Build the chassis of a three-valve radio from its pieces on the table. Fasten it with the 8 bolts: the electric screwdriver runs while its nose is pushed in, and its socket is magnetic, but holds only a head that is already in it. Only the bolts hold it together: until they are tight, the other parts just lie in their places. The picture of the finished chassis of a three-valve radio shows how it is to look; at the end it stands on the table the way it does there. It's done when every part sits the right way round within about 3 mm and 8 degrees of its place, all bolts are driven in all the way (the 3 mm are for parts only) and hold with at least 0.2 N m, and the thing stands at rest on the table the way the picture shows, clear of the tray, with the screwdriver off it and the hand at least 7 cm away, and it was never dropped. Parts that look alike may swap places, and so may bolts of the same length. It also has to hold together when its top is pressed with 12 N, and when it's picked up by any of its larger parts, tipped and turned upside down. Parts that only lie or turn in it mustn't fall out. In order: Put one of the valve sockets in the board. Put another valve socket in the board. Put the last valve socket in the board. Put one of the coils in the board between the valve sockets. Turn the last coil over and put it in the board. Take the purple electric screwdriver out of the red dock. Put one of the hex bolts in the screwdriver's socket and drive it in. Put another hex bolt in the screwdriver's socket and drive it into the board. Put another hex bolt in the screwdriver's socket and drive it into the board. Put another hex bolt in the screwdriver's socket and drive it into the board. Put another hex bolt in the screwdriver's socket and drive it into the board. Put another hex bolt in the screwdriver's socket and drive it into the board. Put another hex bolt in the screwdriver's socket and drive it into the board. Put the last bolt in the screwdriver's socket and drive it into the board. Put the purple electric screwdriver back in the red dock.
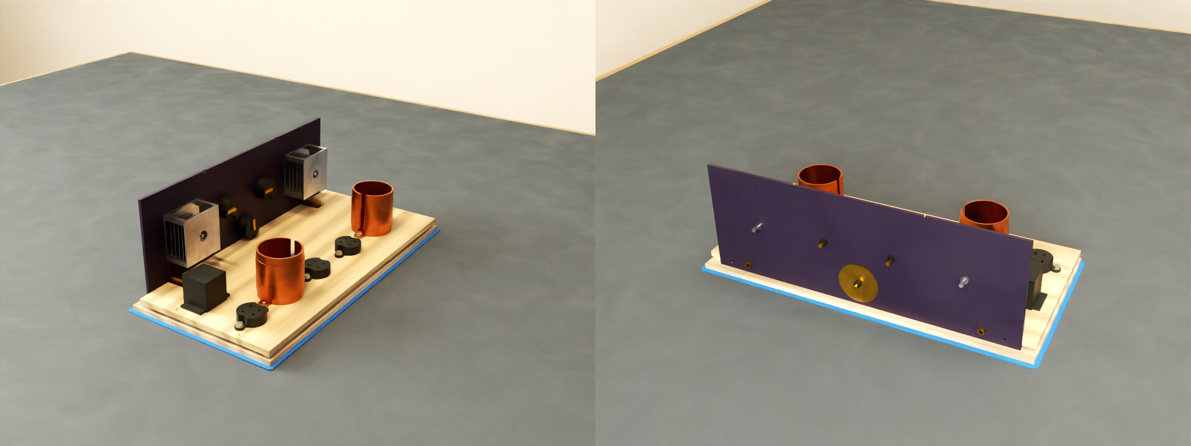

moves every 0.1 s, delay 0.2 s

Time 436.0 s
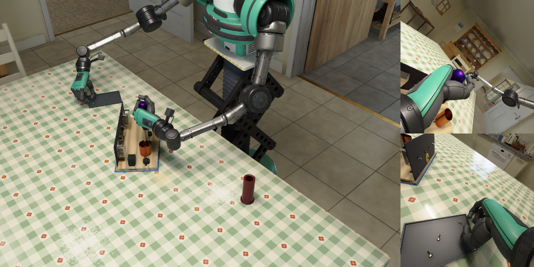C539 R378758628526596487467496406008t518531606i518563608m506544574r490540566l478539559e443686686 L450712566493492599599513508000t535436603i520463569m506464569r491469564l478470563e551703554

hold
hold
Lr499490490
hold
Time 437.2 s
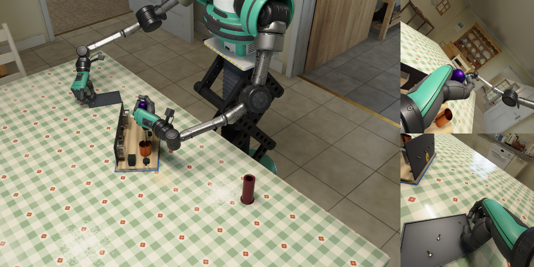C539 R378758628526596487467496406008t518531606i518563608m506544574r490540566l478539559e443686686 L450712566493492599599513507000t535436603i520463569m506464569r491469564l478470563e551703554

hold
Li500492486
hold
R501500500500499500500t500503500i500497500
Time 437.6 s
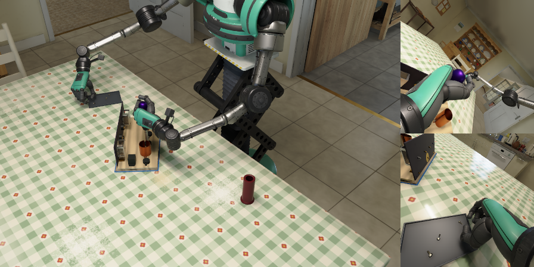C539 R378758628526596487467496406008t518531606i518563608m506544574r490540566l478539559e443686686 L450712566493492599599513508000t535436603i520463569m505464569r491469564l478470563e551703554

R504502498500496500500t500502499i500498499m500500499
R507504497500493500500t500508497i501493497m500500497r500500498l501500498 Li501492486
R507504497500494500500t501512494i502489494r500500497 Lm500493488
R505504498500496500500t502514494i503488494m500500497r500500497l501500497
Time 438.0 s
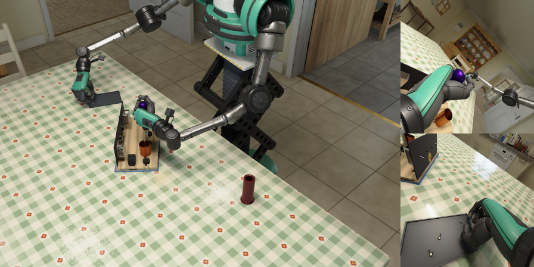C539 R379759628527596488471496404003t518534605i518561607m507544573r490540565l479539559e443685684 L450712566493492599599513508000t535436603i519463569m505464569r491469564l478470563e551703554

Ri502491496m500500497r500500497
Rt499493504i498507505m500500502r500500502l500500502
Rt499492504m500500504r500500502l500500502
Rr500501503 Lm500493489r499490490
